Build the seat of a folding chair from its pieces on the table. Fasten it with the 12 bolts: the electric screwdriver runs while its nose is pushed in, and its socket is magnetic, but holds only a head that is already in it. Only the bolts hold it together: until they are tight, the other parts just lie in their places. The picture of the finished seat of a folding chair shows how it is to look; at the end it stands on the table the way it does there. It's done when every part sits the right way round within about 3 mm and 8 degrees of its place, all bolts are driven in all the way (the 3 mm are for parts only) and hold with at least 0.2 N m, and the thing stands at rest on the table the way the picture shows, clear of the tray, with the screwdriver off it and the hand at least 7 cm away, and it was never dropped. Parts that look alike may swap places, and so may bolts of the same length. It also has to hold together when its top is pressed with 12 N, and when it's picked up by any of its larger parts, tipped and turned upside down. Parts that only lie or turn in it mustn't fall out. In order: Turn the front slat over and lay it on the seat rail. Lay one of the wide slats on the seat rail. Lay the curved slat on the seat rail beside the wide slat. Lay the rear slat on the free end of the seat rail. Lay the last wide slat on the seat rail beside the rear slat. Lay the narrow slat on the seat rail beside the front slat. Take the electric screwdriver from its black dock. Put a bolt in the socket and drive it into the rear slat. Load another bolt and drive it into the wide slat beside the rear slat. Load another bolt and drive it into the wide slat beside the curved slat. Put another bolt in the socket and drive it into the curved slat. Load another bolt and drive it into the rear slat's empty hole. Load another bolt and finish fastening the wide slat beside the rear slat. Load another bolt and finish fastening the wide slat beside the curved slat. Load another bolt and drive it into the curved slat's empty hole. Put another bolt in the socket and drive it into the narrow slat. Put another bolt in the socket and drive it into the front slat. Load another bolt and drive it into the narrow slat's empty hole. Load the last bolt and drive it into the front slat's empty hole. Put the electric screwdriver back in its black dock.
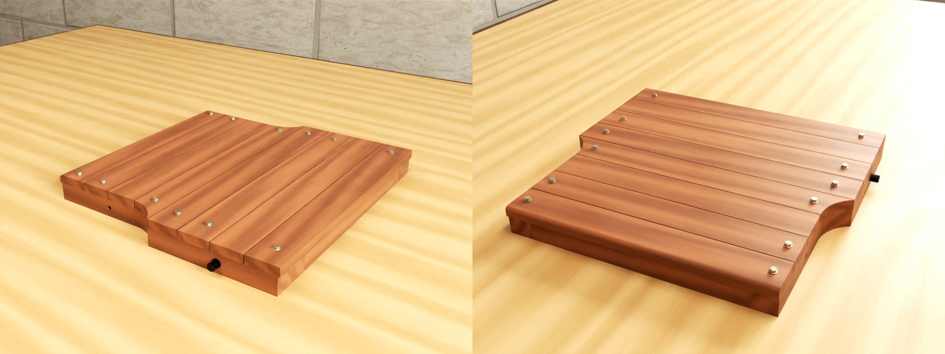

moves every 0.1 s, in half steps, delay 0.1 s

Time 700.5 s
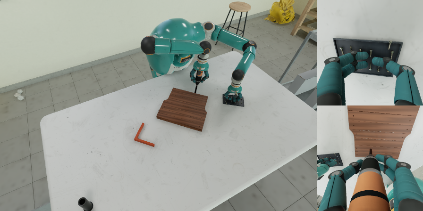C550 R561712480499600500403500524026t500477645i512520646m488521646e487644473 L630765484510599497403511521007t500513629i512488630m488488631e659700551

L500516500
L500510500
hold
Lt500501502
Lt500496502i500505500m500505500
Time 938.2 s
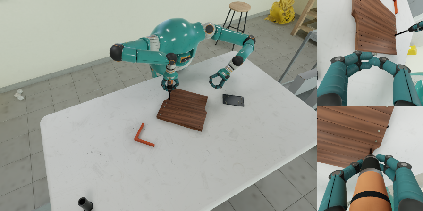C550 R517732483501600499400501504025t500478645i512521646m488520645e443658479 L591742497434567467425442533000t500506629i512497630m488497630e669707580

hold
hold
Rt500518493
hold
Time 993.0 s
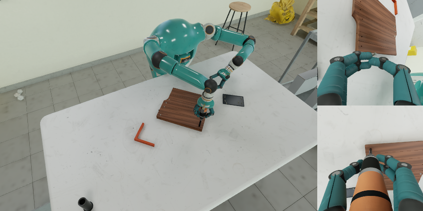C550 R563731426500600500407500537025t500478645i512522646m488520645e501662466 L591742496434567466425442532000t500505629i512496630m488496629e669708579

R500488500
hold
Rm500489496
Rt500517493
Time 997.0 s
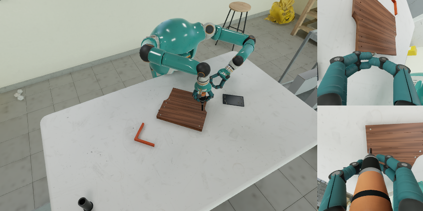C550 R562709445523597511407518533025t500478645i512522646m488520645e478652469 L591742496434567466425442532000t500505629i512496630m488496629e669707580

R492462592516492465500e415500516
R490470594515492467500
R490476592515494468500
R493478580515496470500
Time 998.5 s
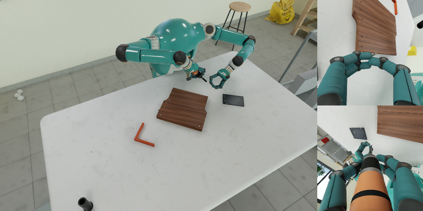C550 R560699479558575531419549533025t500478645i512522646m488520645e452656475 L591742496434567466425442532000t500505629i512496630m488496629e669707580

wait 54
Rt500518493
hold
hold
hold
hold
hold
hold
hold
hold
hold
R502500500
R507508504
R519520508
R532536515
R539544521502502502500e538496486
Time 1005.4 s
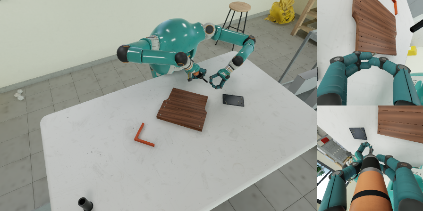C550 R563702480558575531419549533025t500478645i512522646m488520645e454656474 L591742496434567466425442532000t500505629i512496630m488496629e669707580

R540546521
R535538518
R524530513
R514518509
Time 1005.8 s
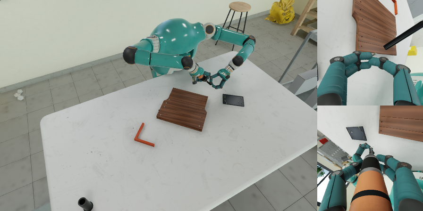C550 R571712484557576531419548534025t500478645i512522646m488520645e462657470 L591742496434567466425442532000t500505629i512496630m488496629e669707580

R509510506
L500498500
R502500500
hold
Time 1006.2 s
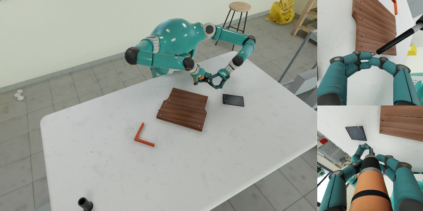C550 R572714485558576531419548534025t500478645i512522646m488520645e465657469 L591742496434567466425442532000t500505629i512496630m488496629e669707580

hold
hold
hold
hold
hold
hold
Rm500489497
hold
hold
Rt500517493
Ri500486495
Ri500486496m500490497
hold
hold
Rt500516494
hold
hold
Ri500487496m500491497
hold
Rt500515494
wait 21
R500502502
R502506502
hold
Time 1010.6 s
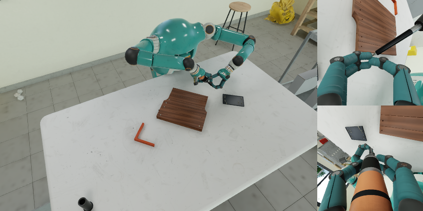C550 R573715486558576531419548534026t500478645i512522646m488520646e465657469 L591742496434567466425442532000t500505629i512496630m488496629e669707580

R502500500 Lm500502500
hold
hold
R500498500
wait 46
Rm500490496
hold
hold
hold
hold
Rt500516494i500486496
hold
hold
hold
hold
hold
Rt500515494
hold
hold
hold
hold
hold
hold
hold
hold
hold
hold
hold
hold
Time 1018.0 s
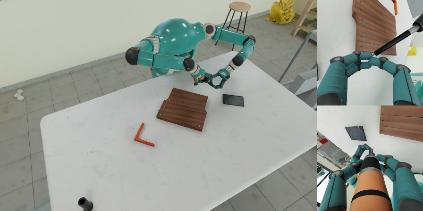C550 R573715486558576531419548534025t500478645i512522646m488519646e466657469 L591742496434567466425442532000t500506629i512496630m488496630e669707580

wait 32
Ri500486495
hold
hold
hold
Lt500498499m500501499
Lt500501500i500499500m500499500
Lt500504500i500495500m500495500
Lt500507501i500493501m500493501
Li500494501
hold
Lm500498500
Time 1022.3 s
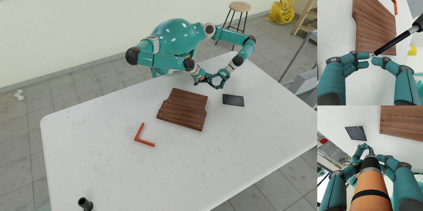C550 R573715486558576531419548534025t500478645i512522646m488519646e466657469 L591742496434567466425442532007t500512630i512489631m488489631e669707580

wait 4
R497494497500500502500 L503496503
R496492491499500504500 L509492506502500500500
R495490476494500509500 L515490507510492502500
R494492460490500516500 L522492505520482502500
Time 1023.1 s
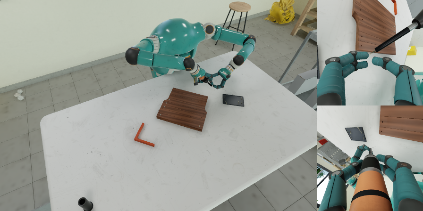C550 R572714483555578530417546533025t500478645i512522646m488519646e466657469 L593740497434568467425441529007t500512630i512489631m488488631e669706581

R493494439486500526500 L524494503532470505500
R492498423483500533500e553472503 L527500500543458507500
R494504413479500539500 L527508498555444510500
R498510407477500542500 L526514493563434510500
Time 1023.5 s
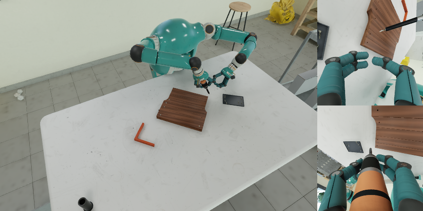C550 R570714470539589521410532529025t500478645i512522646m488519646e473653469 L598740497439573469425435494007t500512630i512489631m488488631e670702581

R499516408477500542500 L524518491565428510500
R501522412477500540500 L524520491564424508500
R500526424481500533500 L524520493560422505500e495480474
R500530443484500525500 L524522493558420504500
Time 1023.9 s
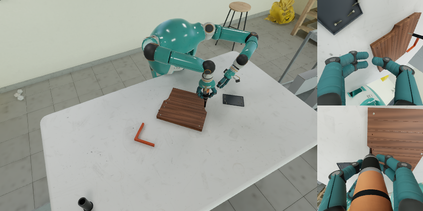C550 R570719448509599505404507526025t500478645i512522646m488519646e494652470 L604745496450584477456453423007t500512630i512489631m488488631e669697575

R498530463490500516500 L522522492556418504500
R498526481494500509500t500516494 L523522491553416501500
R498518491 L523522491549414498500
R500510498 L524524493548412496500
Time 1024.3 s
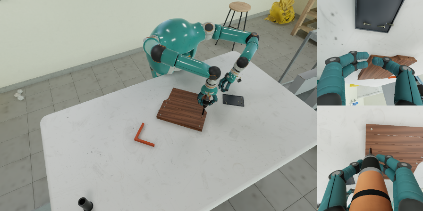C550 R569725443500600500403500525025t500478645i512522646m488519646e500654469 L609750494461591484514489402007t500512630i512489631m488488631e667696569

L522524492544412495500e490488471
L524524491540412494500
L524526491539412492500
Rm500491497 L524530493535418491500
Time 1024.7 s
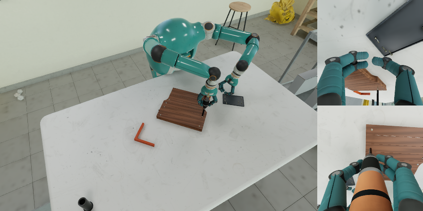C550 R569726443500600500403500525025t500478645i512522646m488519646e500654469 L615756493473596492572515432007t500512630i512489631m488488631e665694563

L518532492526432491500
L514536493518448492500
L509536498511466494500
L504532499507482497500
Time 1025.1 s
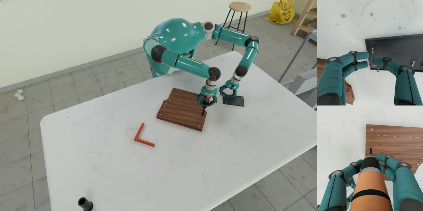C550 R569726443501600500403501525025t500478645i512522646m488519646e500654469 L618763491480598498593518468007t500512630i512489631m488488631e663697559

L500526500
R500498500 L500518500500498500500
L500510500
L502510500
